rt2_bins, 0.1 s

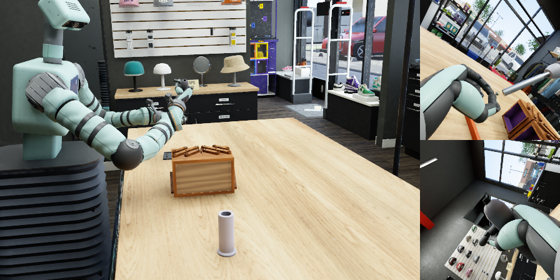R 492 35 351, -29 75 59, 95 28 11, 0, tips 11 47 97, 17 26 96, 5 35 64. L 497 101 175, 17 -98 -7, -99 -17 0, 0, tips 15 -34 90, 16 -44 91, 5 -37 59. Base. Camera 354 -1507 543, 16 95 -27, 99 -17 -3

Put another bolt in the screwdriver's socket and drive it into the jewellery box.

0 128 128 128 128 128 128 255 128 128 128 128 128 128 128 128 128 128 128 128 128 128 128 255 128 128 128 128 128 128 128 128 128 128 128 128
